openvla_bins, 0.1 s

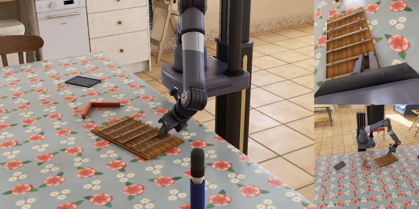R 22 96 1655, -44 51 74, 72 -30 63, 16. Base. Camera 773, -3 -92 -40

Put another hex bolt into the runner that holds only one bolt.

128 128 128 128 128 128 37 128 128 128
